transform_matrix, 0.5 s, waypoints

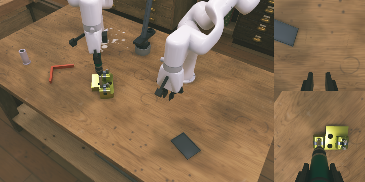R 447 44 262, -1 0 -100, -75 -66 1, 35. L 399 400 191, 1 0 -100, 1 -100 0, 21. Camera 1063 694 947, -57 -39 -72, -57 82 1
right matrix: 0.664 -0.748 -0.008 0.447 -0.748 -0.664 -0.002 0.044 -0.004 0.007 -1.000 0.262; gripper: 0.035
left matrix: 1.000 0.013 0.006 0.399 0.013 -1.000 -0.002 0.400 0.006 0.002 -1.000 0.191; gripper: 0.021

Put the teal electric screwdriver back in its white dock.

right matrix: 0.664 -0.748 -0.013 0.446 -0.748 -0.664 -0.009 0.043 -0.002 0.015 -1.000 0.253; gripper: 0.001
left matrix: 1.000 0.008 0.014 0.400 0.008 -1.000 0.001 0.399 0.014 -0.001 -1.000 0.191
